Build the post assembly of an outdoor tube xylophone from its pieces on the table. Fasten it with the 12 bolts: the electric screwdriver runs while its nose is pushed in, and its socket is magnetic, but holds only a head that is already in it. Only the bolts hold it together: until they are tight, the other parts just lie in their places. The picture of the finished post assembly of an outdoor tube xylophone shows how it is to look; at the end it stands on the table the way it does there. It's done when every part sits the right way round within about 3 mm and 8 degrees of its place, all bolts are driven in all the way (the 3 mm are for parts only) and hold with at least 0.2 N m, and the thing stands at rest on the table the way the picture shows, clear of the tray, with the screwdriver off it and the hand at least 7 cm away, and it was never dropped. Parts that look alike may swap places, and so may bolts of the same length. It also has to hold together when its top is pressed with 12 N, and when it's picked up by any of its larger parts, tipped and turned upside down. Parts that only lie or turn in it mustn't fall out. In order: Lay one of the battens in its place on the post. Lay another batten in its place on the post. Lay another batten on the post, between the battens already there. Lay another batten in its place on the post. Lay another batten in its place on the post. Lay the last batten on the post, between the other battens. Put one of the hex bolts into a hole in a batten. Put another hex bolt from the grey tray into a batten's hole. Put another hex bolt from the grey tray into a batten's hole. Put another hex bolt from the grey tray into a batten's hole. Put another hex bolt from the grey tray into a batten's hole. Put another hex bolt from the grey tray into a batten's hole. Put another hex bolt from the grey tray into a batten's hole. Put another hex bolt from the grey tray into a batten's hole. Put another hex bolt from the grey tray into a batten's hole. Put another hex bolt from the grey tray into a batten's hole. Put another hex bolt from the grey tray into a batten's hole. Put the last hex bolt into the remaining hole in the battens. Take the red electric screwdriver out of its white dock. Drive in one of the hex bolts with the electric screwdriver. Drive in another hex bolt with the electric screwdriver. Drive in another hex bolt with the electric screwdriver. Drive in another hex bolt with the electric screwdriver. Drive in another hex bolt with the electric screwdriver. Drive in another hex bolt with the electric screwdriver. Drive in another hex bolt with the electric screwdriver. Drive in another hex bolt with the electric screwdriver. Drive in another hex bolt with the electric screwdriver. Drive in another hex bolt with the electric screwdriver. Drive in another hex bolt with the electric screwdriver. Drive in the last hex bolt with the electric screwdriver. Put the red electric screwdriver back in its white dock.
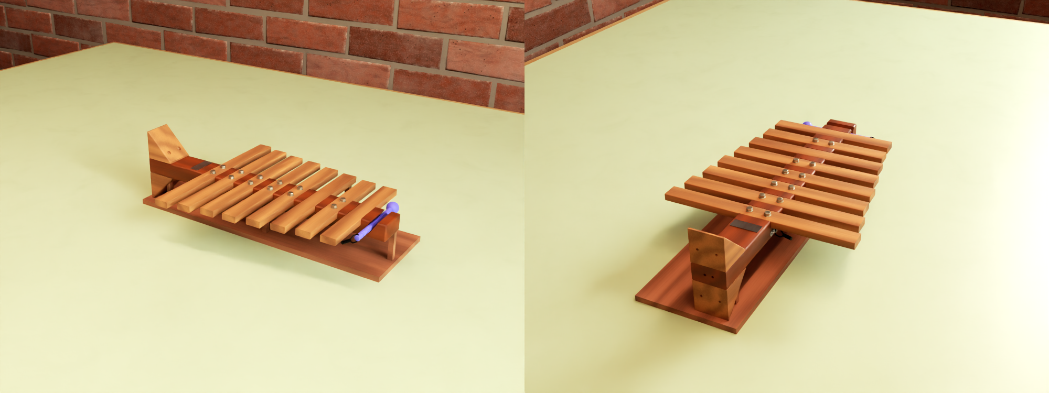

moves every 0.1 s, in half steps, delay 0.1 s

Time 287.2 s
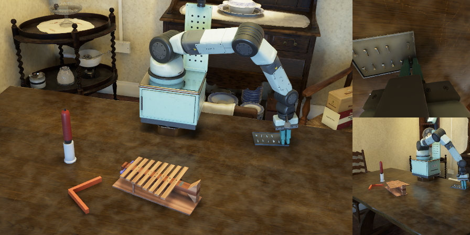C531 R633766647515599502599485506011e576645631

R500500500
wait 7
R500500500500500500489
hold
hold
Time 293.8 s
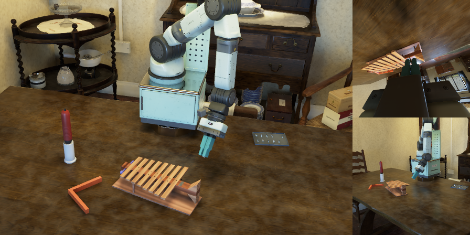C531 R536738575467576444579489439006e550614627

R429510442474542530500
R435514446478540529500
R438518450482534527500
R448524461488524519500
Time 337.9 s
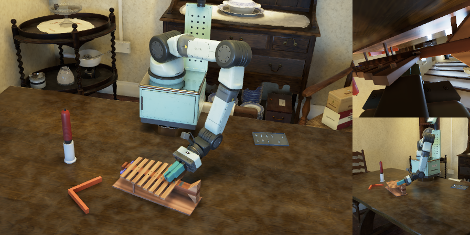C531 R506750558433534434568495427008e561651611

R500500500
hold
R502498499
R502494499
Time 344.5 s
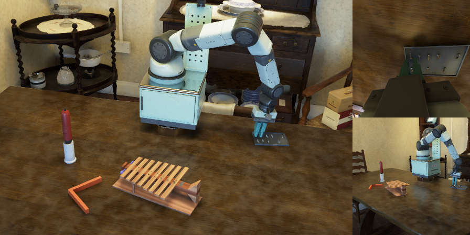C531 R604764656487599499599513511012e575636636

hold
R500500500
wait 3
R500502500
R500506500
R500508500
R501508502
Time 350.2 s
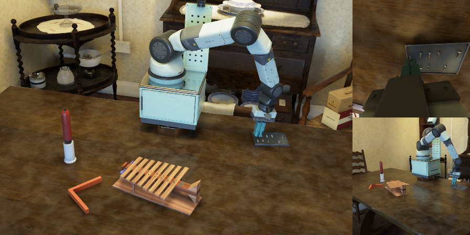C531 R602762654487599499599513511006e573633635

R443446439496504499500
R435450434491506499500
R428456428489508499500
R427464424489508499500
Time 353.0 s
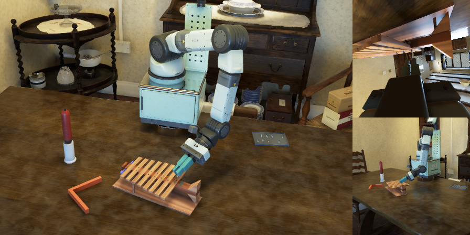C531 R514744558436546438571504430006e557638613

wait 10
R498502501
R498504501
R498508501
R497510499
R497510497
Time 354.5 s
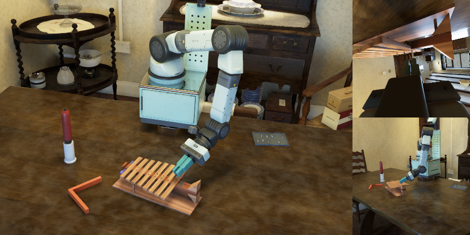C531 R514745559436546438571505430006e557638613

R497508497
R497508499500502500500
hold
R500502500
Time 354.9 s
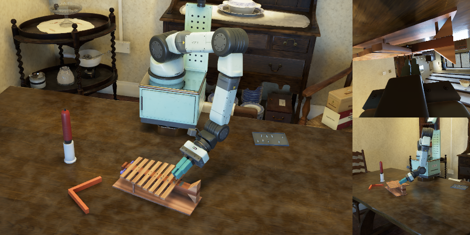C531 R513747558436546438571505430006e557640612

hold
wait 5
R501504502
R503506501
hold
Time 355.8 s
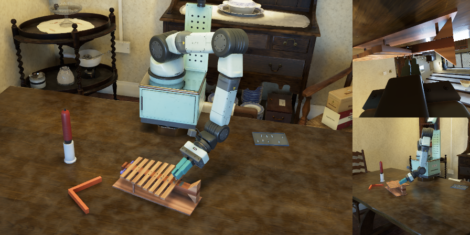C531 R513747558436546439571505429006e557641612

R502504499500498500500
R499502498500492500500
R501502497500488500500
R501502497500488500500
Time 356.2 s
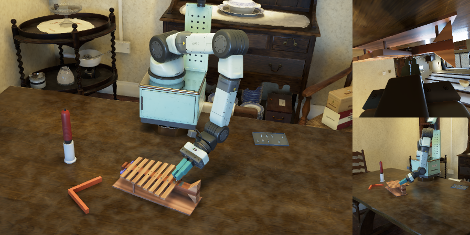C531 R513748558437546437572505431006e557642612

R502502499
R503502501500500500500
R503502501500506500500
R501502502500510500500
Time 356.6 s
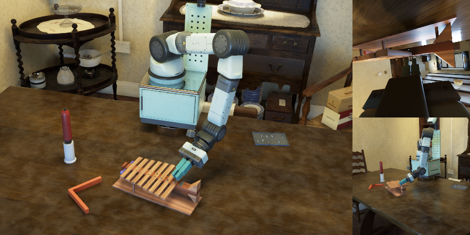C531 R513748558440546434575505435006e558642612

R499502504499514498500
R499502504499514498500
R499502503502514499500
R498502501502512499500
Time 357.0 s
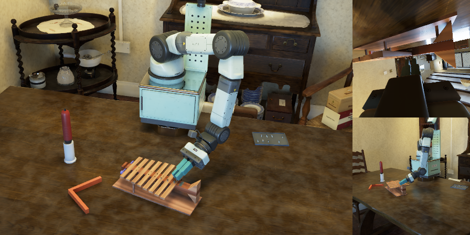C531 R513748558435545439570504428006e558642612

hold
R497502499500500500500
R497502499500494500500
R499500498500490500500
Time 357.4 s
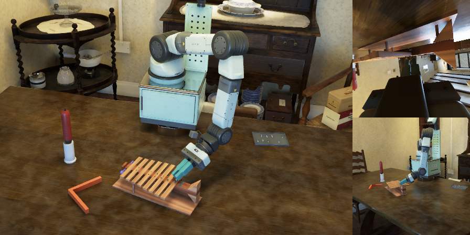C531 R513748558432546443566505425006e557642611

R499500498500488500500
R501500497496490506500
R502500499491494510500
R503500503489502512500
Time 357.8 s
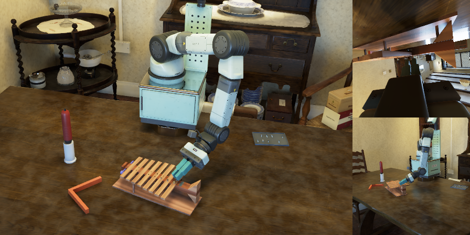C531 R513748558436544437571505430006e558643612

R501500504489508512500
R501498504489504510500
R503498503487498511500
R503500501488496513500
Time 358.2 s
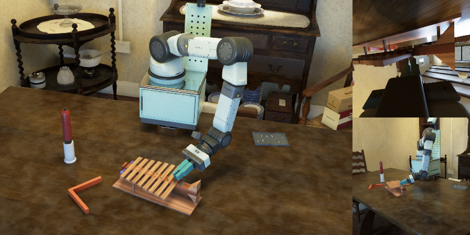C531 R514748559431533436569505428006e563649613

R503500501491498511500
R503502501496500506500
hold
R500504500
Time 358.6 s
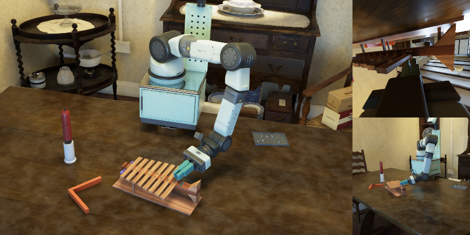C531 R514748559430524433570505429006e566655615

R498504501
R500504500
R500504500
hold
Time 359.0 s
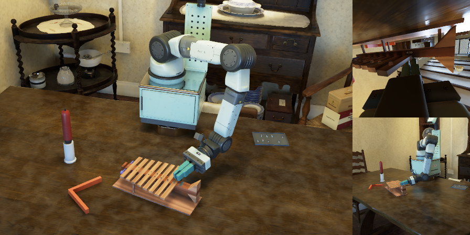C531 R514749559430524433570505429006e566656614

hold
hold
hold
hold
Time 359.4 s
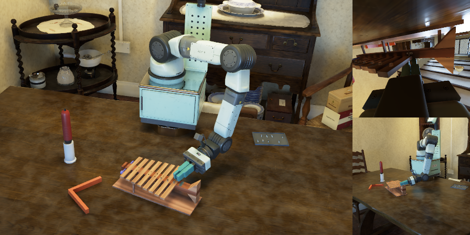C531 R514749559430524433570505429006e566656614

hold
hold
hold
hold
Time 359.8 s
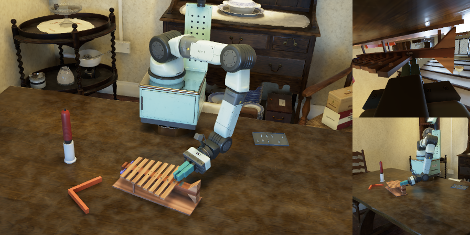C531 R514749559430524433570505429006e566656614

hold
hold
hold
hold
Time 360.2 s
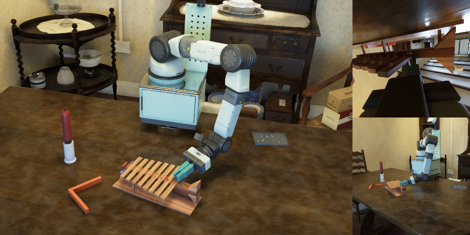C531 R514749559430524433570505429006e566656614

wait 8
R500498500
R500498500500500500515
R500498500500500500506
hold
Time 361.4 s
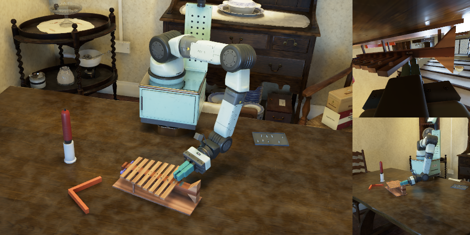C531 R514749559430524433570505429006e566656614

hold
hold
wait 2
R500496500
R501490502500500500505
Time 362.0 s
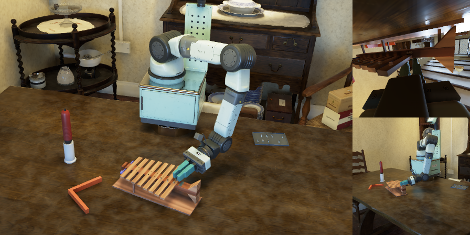C531 R514749559430524433570505429012e566655614

R503480503501498497500
R509472507504496494500
R519468517511492490500e485434512
R531470527519484483503
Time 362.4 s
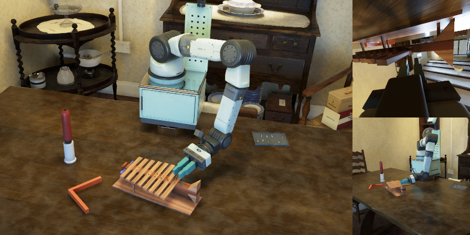C531 R515745560431526432571505430017e566650616

R540476537529478475500
R547484543536474470504
R552488547540472469500
R559490554543472472504
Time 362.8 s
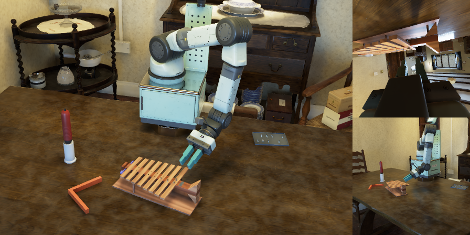C531 R523740567448550431582505442024e559630620

R565494560544472474500
R574496567545472476504
R581500574544472480500
R584504577543474483504
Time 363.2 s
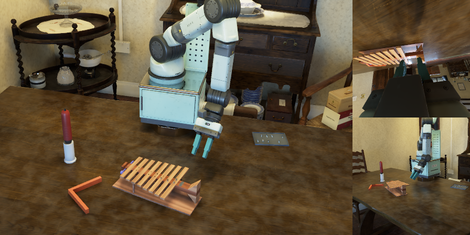C531 R537738580474578443592503462032e548612626

R584506579542476486500e504472543
R584508579538478489503
R588510577535480490500e515494524
R587512574531482491503
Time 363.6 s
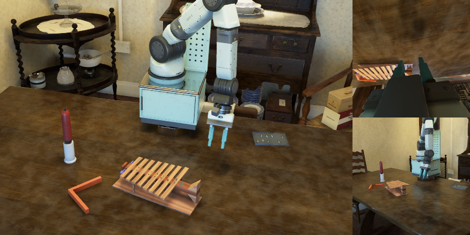C531 R554739597491593465598502480039e548606635

R585516574528482495500
R581520576527484497500
R581520576525486498500
R579520574522488497500
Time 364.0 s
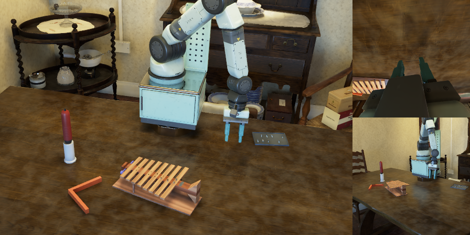C531 R572742612498599483600501493042e546608631

R580522572520488497500
R577526571518490498500
R574530567515492499500
R573536570513494500500
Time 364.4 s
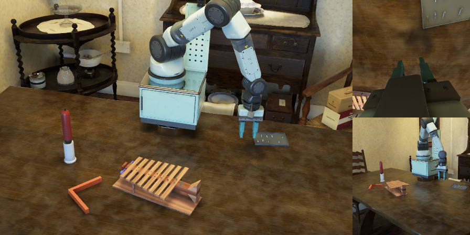C531 R588747627500600498600500501042e550616625

R569540565508496499500
R567544564506496500500
R556546552
R543542538
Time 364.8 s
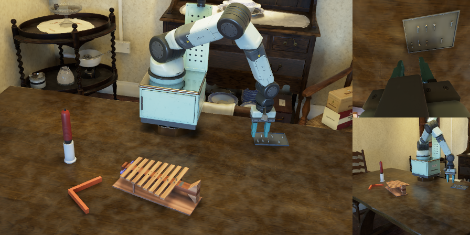C531 R603755642500600505600500505042e562627626

R527532524
R512518511
R504508501
R502502499
